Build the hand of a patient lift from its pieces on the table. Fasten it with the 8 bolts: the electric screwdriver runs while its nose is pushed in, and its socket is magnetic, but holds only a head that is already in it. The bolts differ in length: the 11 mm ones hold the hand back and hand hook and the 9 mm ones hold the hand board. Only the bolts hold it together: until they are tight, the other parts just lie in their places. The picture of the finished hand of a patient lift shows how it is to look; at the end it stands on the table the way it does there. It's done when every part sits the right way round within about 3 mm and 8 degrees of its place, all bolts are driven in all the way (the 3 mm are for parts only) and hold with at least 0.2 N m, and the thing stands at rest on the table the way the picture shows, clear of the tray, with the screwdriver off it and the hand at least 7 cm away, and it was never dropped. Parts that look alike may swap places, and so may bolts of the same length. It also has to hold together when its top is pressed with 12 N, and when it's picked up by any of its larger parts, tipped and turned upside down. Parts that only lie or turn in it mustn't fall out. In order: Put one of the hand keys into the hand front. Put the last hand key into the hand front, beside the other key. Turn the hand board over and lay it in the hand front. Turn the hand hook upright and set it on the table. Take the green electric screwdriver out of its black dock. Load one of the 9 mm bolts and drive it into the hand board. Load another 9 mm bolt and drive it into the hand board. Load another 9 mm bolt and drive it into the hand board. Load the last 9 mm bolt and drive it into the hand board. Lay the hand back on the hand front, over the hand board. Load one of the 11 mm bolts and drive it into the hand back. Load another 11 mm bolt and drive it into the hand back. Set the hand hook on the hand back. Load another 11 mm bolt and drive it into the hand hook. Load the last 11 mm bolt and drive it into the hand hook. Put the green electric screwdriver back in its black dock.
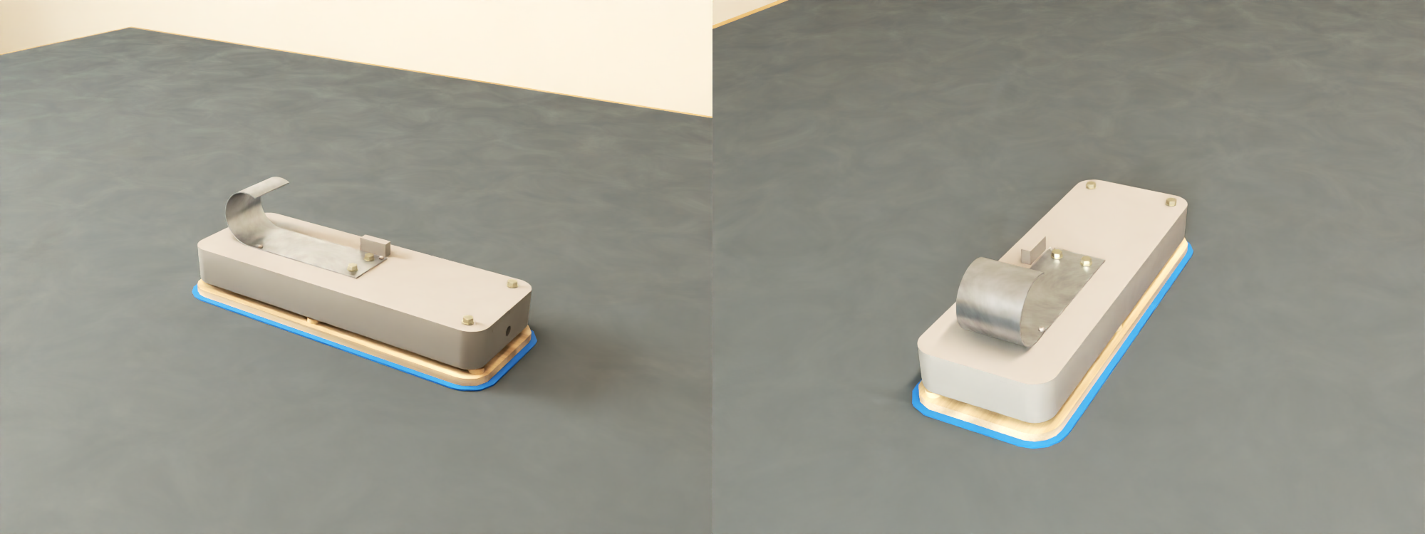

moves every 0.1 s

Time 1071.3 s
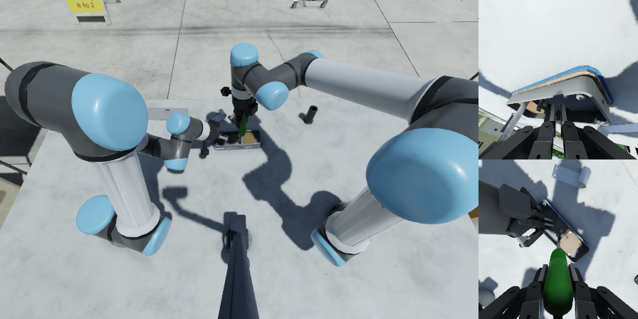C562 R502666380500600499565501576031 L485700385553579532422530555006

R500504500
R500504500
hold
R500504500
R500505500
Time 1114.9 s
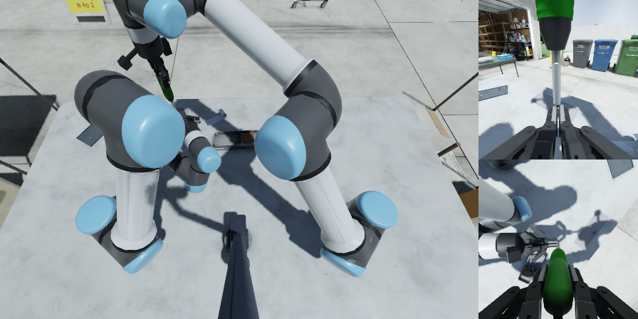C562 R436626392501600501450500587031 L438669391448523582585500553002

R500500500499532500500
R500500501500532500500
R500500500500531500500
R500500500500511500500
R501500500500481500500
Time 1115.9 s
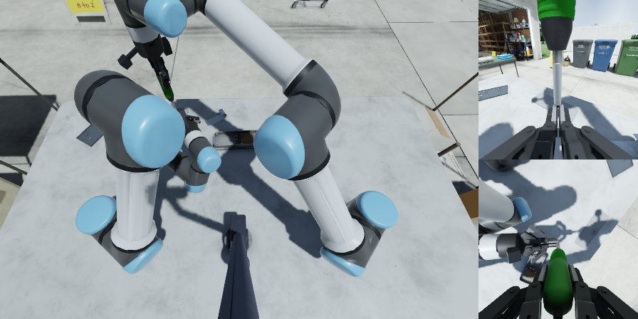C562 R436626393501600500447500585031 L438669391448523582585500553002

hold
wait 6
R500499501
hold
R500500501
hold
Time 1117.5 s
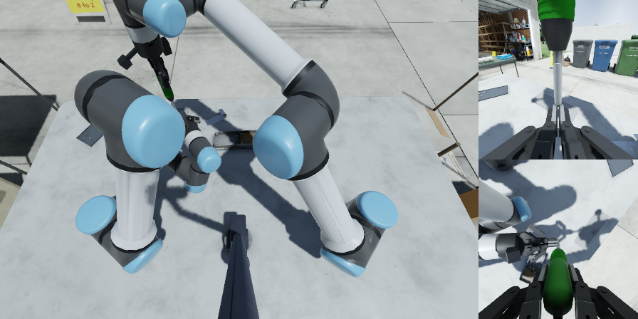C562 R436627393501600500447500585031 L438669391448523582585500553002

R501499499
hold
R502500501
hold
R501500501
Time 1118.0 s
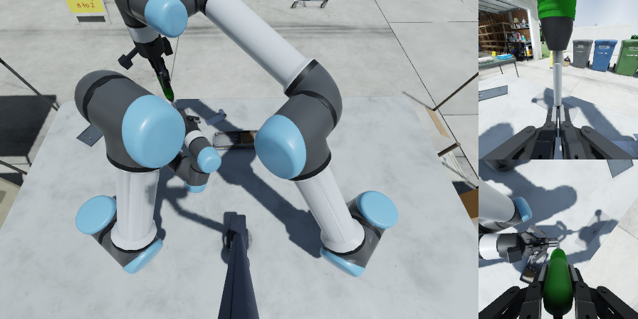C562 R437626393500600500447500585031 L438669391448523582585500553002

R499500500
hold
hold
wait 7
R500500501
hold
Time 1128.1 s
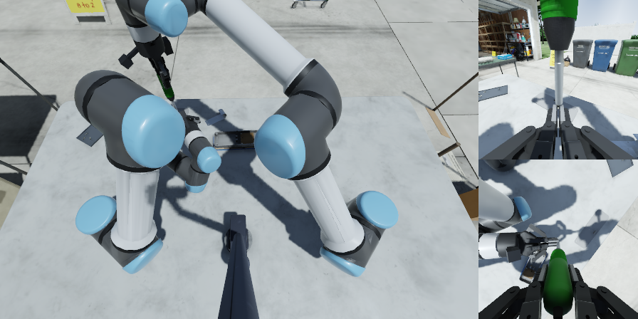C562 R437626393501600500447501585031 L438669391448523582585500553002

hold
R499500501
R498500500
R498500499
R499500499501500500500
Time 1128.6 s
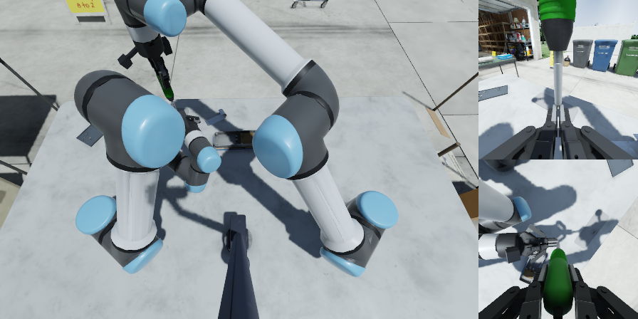C562 R436627393501600500447501585031 L438669391448523582585500553002

R500500499
R501500499
hold
R500499501
hold
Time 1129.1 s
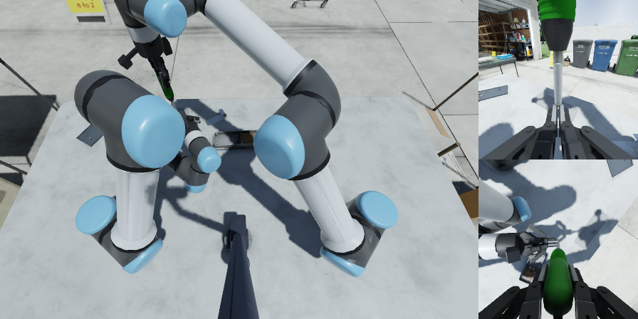C562 R436627393501600500447500585031 L438669391448523582585500553002

hold
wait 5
R500500500500496500500
R500500500500485500500
R500500500500476500500
R500500500501473500500
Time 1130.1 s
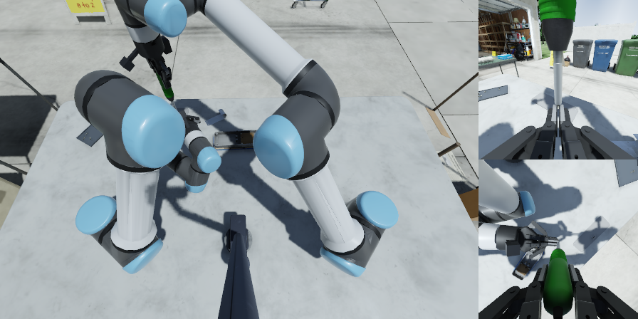C562 R436627393501600500431501572031 L438669391448523582585500553002

R500500500501473500500
R501500500500473500500
R501500500500483500500
R500500500500506500500
R500500500500525499500
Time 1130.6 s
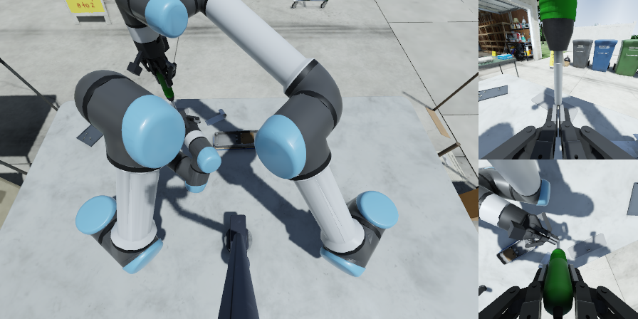C562 R437627393500600500413500549031 L438669391448523582585500553002

R500500500500532500500
R500500499500532500500
R500499499500532500500
R500500500500532499500
R500499500500532500500
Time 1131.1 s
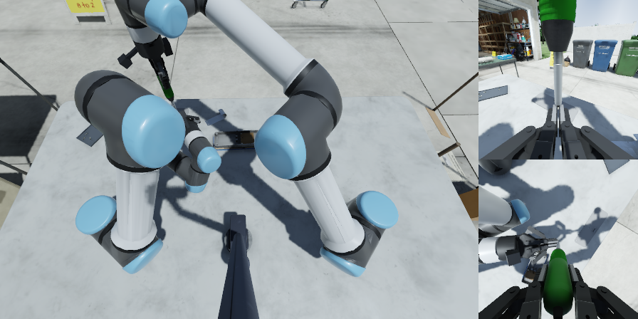C562 R437627393500600500452500588031 L438669391448523582585500553002

R500500500500532500500
R500498499500532500500
R500499500500521500500
R500498500500493500500
R500498500500470500500
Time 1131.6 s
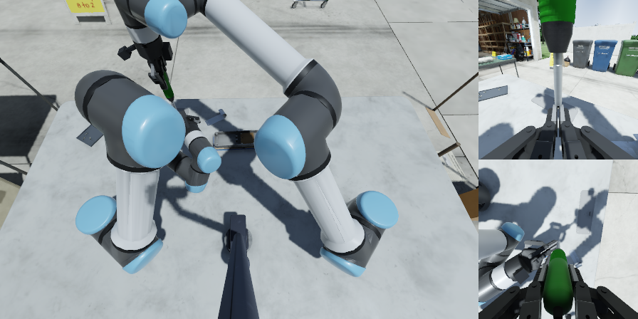C562 R436627393500600500496500600031 L438669391448523582585500553002

R500498500500461500500
R500498500500465500500
R500498501500481500500
hold
hold
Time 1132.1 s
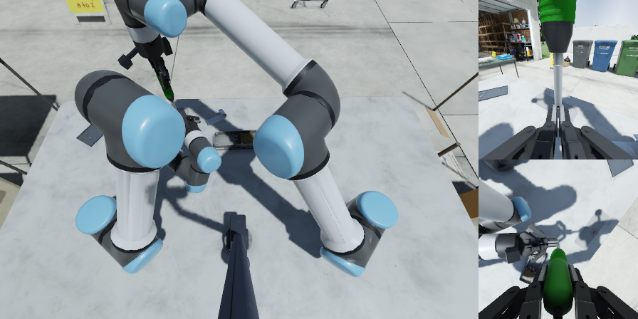C562 R437627393501600500447501585031 L438669391448523582585500553002

hold
hold
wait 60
L500501500499500500514
hold
R500499500 L500500500500500500495
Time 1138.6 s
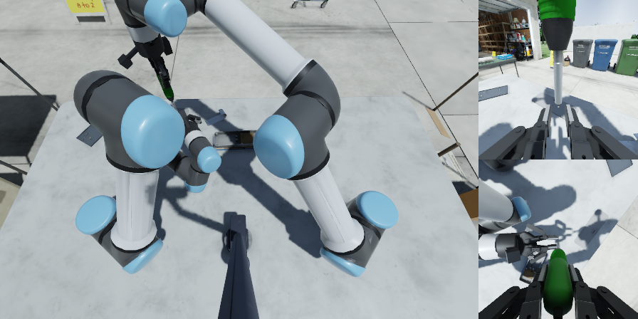C562 R437626393501600500447500585031 L438669391448524582585501553020

L500500500
L501499498
L505497491
R500498500 L511496485500501500500
R500495499 L519498484499503500500
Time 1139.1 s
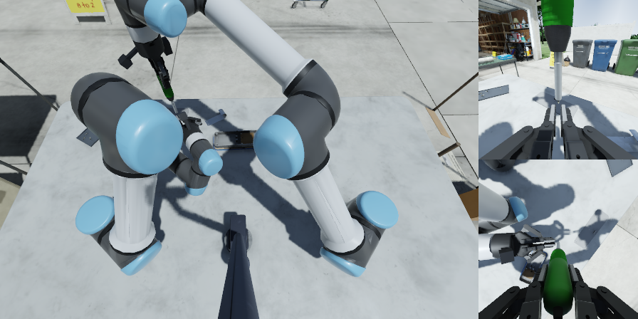C562 R436626393501600500447500585031 L441668387449523583585501553007

R500493499 L526504487496505499500
R500491499 L535514494492509497500
R502491501 L541522501489513496500
R506491505500503500500 L546526505488516496500
R514494510500508500500 L548527506487517496500
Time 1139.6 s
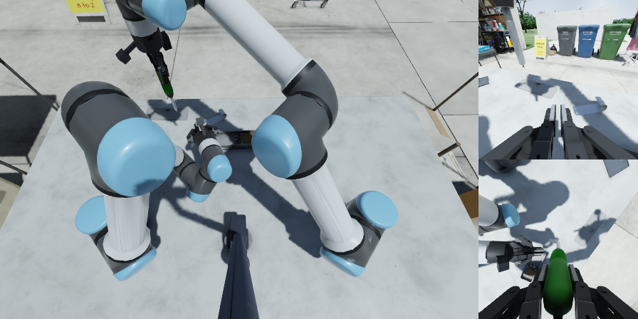C562 R438622394501600500449500586031 L460676385466537586593503536007

R527501516500515500500 L548527505487516496500
R537506521500520500500 L545527504487516496500
R543509521500523500500 L545528504487516496500
R545510515500523500500 L541526504489515496500
R547512510501524500500 L531525504492511496500
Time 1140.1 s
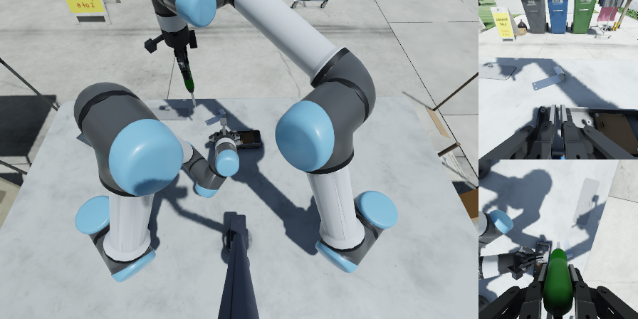C562 R457626403500600499483501598031 L485691387491557581600503509007

R548515507501524499500 L519523503495507497500
R550517503500524499500 L509521502
R550518500500524500500 L503517502499502499500
R549518496500523500500 L501510501
R549520491500523499500
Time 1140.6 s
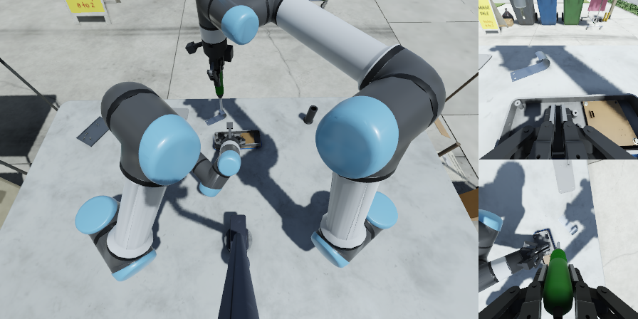C562 R483636404500600500528500596031 L490701388498561579600500502007

R548522487500524499500
R546523485500524499500
R542523484500524499500
R539522483500523499500
R531521486500517500500
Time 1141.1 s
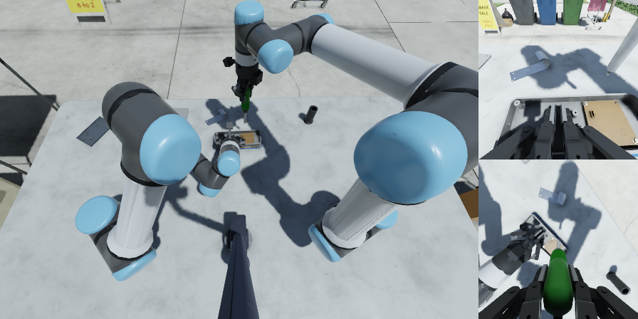C562 R508649396500600500567500574031 L490701388499561579600500502007

R522520490500512500500
R512518495499507499500
R505514499499503499500
R502508500
hold
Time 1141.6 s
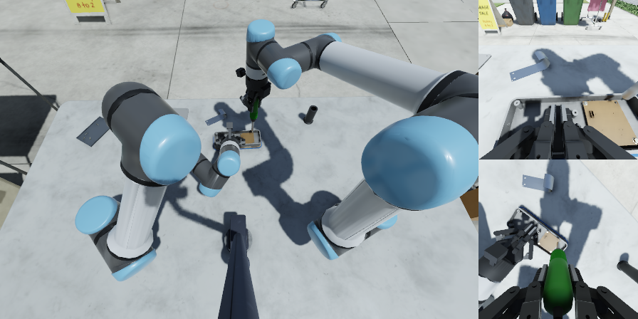C562 R514658394501600499576500565031 L490701388498561579600500502007

hold
hold
hold
hold
hold
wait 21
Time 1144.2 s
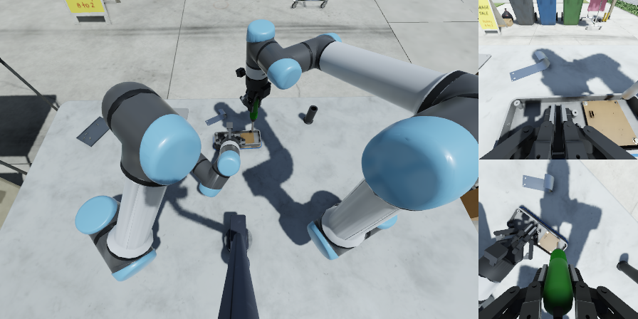C562 R514658394501600499576500566031 L490701388498561579600500502007

hold
hold
hold
hold
hold
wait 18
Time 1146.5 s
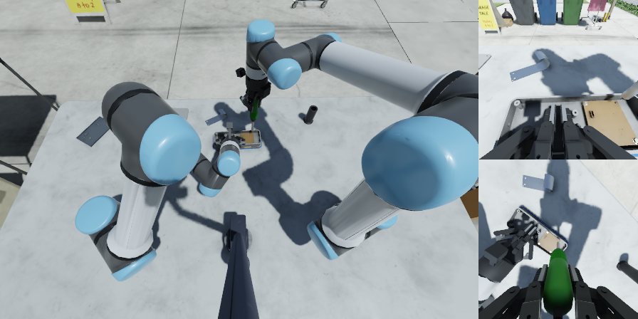C562 R514658394501600499576500566031 L490701388498561579600500502007

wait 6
R500500501
R501502502
R501503502
R501503501
R501503500
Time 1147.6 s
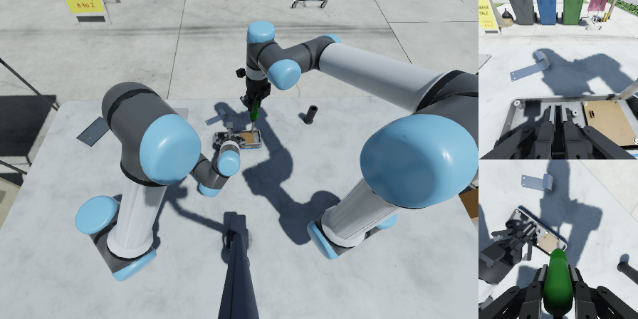C562 R514659395501600499575500566031 L490701388498561579600500502007

R501503500
R500503500
R500504500
R500504500
R501503501
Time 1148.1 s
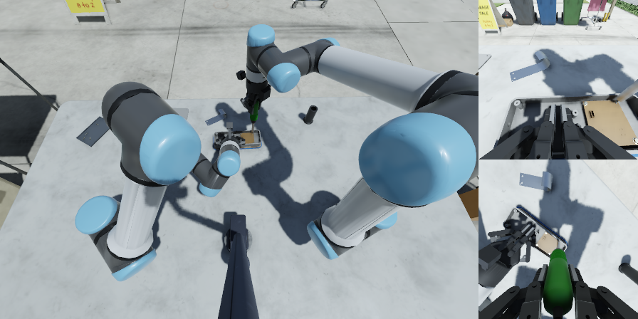C562 R515662395501600499575500566031 L490701388498561579600500502007

R501502501
R500502500
R500499500
hold
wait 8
R499498500
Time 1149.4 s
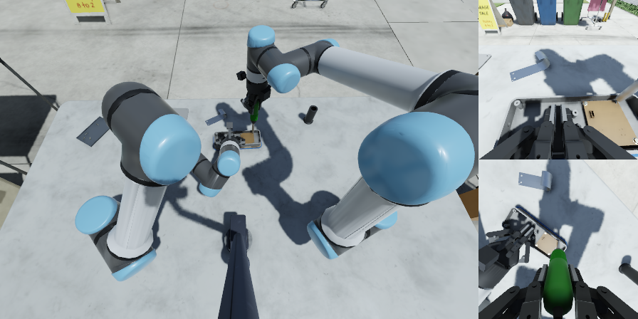C562 R515663395501600499576500566031 L490701388498561579600500502007

hold
R500500499
R501502500
hold
R500501500
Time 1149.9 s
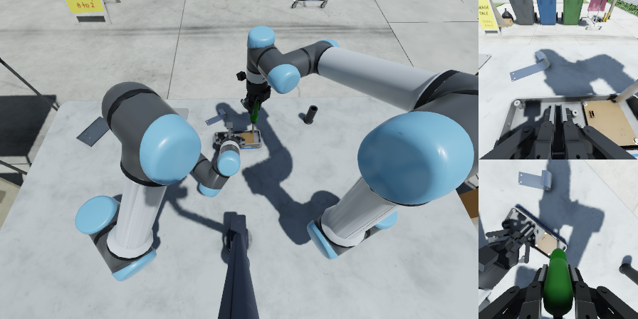C562 R515663395501600499575500566031 L490701388498561579600500502007

R500501500501500500500
R500502500
R500501501
R500499500500500500500
R500499500
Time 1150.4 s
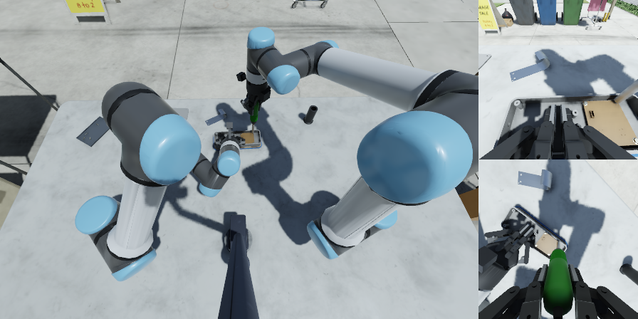C562 R515664395501600499575500566031 L490701388498561579600500502007

hold
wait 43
R499500500
hold
hold
R500501499
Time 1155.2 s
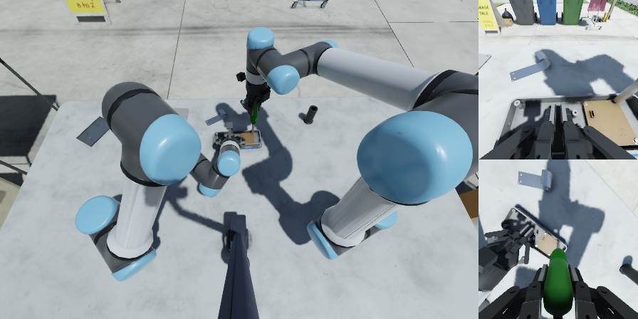C562 R515664395501600499575500566031 L490701388498561579600500502007

R501501499
hold
R501500500500500500500
R501500501
hold
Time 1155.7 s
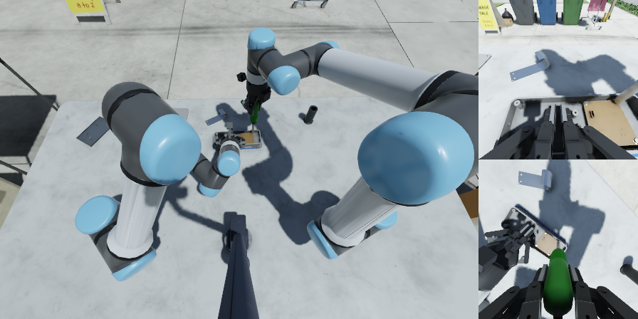C562 R515664395500600499575501566031 L490701388498561579600500502007

R500500502
R499500501
hold
R499500500
R499500500
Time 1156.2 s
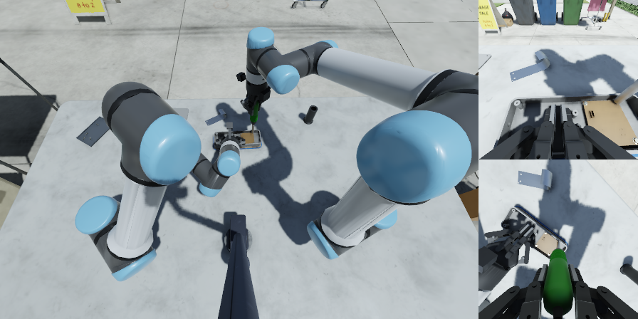C562 R515664395501600498575500566031 L490701388498561579600500502007

R500500500
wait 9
R500501500
hold
R500502500
R500503500
R500503500
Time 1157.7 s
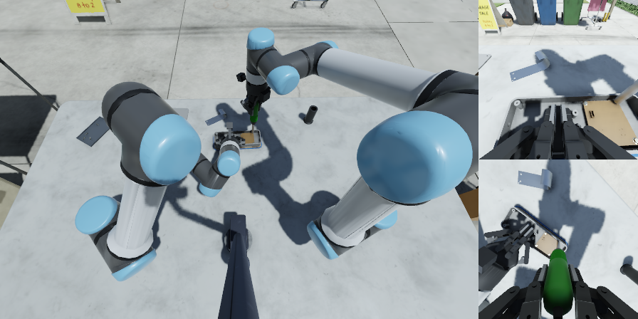C562 R515664395501600499575500566031 L490701388498561579600500502007

R500503500
hold
R500503500
hold
R500503500
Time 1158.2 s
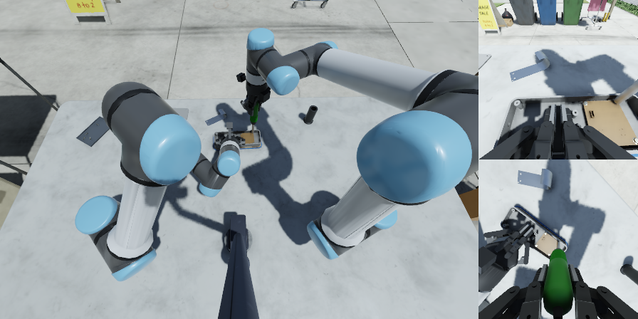C562 R515664395501600499575500566031 L490701388498561579600500502007

hold
R500504500
hold
hold
hold
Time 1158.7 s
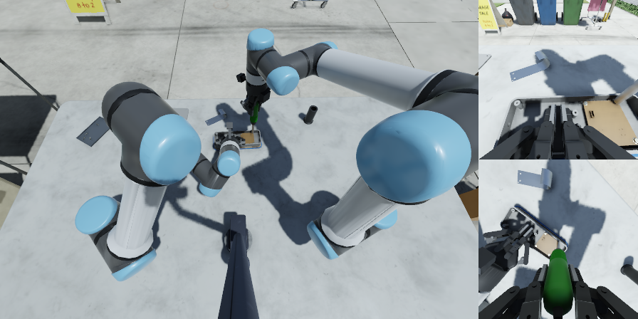C562 R515665395501600499575500566031 L490701388498561579600500502007

R501503501
R501503500
hold
hold
hold
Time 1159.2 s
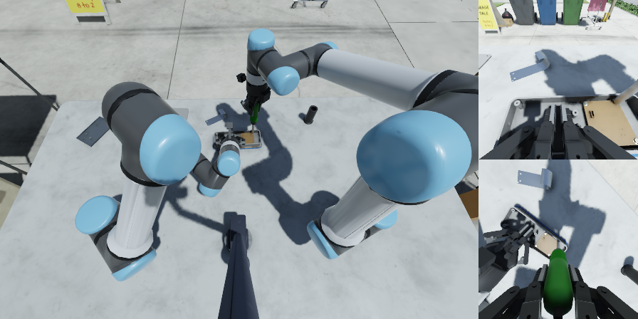C562 R515665395500600499575501566031 L490701388498561579600500502007

hold
hold
R500503500
hold
R500504500
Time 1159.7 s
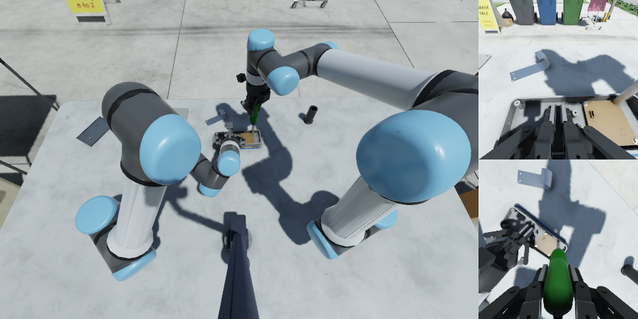C562 R515665395501600499575500566031 L490701388498561579600500502007

hold
hold
hold
hold
hold
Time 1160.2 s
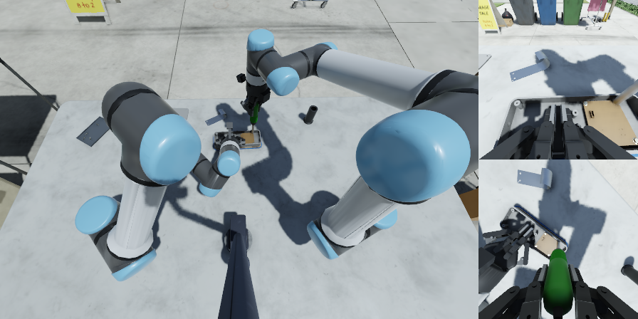C562 R515665395501600499575500566031 L490701388498561579600500502007

R500503500
R499503500
hold
hold
R500503500
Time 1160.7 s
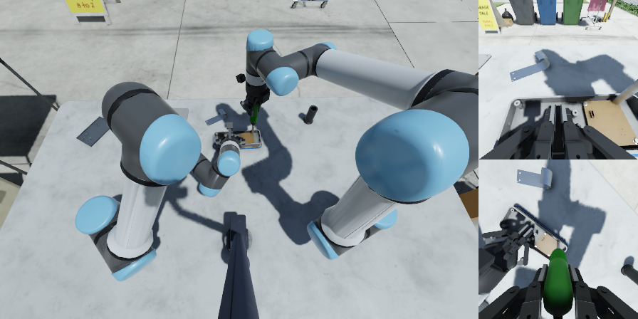C562 R515665395501600499575500566031 L490701388498561579600500502007

hold
R500503500
hold
R500504500
hold
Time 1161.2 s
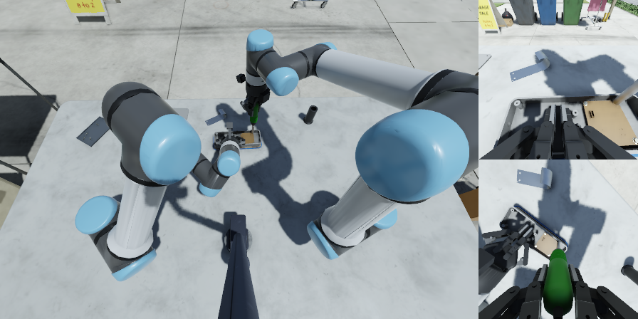C562 R515665395501600499575500566031 L490701388498561579600500502007

R500504499
hold
hold
R500504500
R500505500
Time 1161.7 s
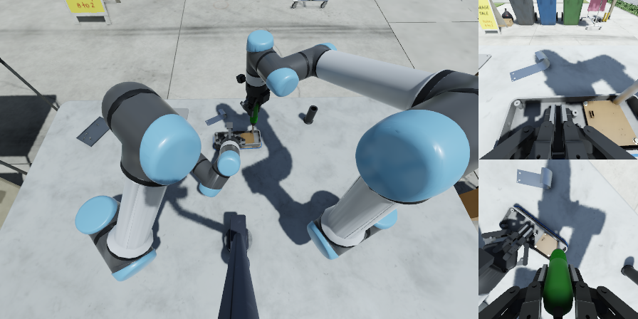C562 R515666395501600499575500566031 L490701388498561579600500502007

hold
R500499500500500500500
hold
hold
hold
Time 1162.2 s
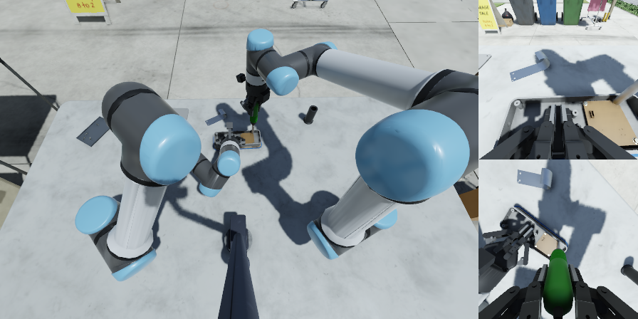C562 R515665395501600499575500566031 L490701388498561579600500502007

hold
hold
hold
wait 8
R500502499501500500500
L500502500
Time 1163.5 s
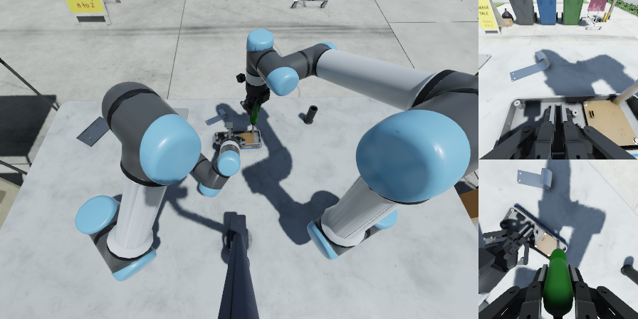C562 R515665395501600499575500566031 L490701388498561579600500502007

R501502500 L500505500
R501501500 L500506500
R501500500 L499505499
R500499500 L499504499
R500497500
